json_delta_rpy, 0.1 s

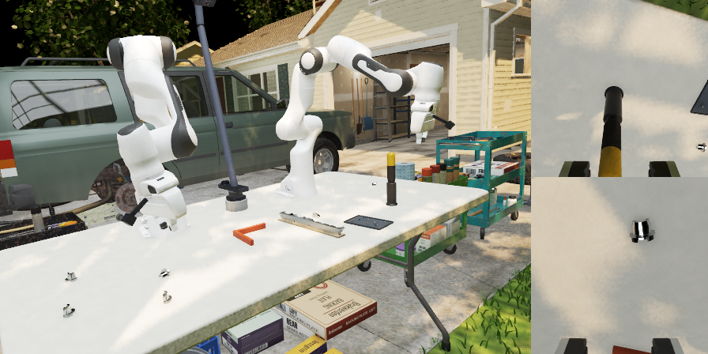R 432 -504 145, 5 21 -98, -99 -12 -8, 41. L 621 471 275, -13 -4 -99, 25 -97 0, 37. Camera 1389 -882 447, -78 60 -19, 62 78 -8

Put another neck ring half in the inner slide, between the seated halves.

{"right": {"position": {"x": 6.1, "y": -0.5, "z": -5.4}, "rotation": {"roll": -0.5, "pitch": -4.0, "yaw": 0.6}, "grip": 0.64}}
